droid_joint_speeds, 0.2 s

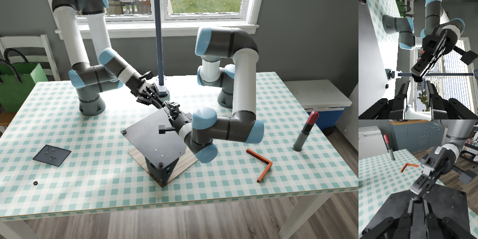R joints 20 -11 138 174 58 -26, 397 -22 1041, 41 70 -58, 86 -51 0, 16. L joints 15 40 68 18 50 -90, 429 21 1033, -91 -42 0, 0 0 100, 31. Camera 1165 -8 1638, -74 7 -67, 9 100 1

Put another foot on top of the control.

[0.00, 0.00, 0.00, 0.00, 0.00, 0.00, 0.89, 0.02, -0.01, 0.01, 0.00, -0.02, 0.00, 0.64]
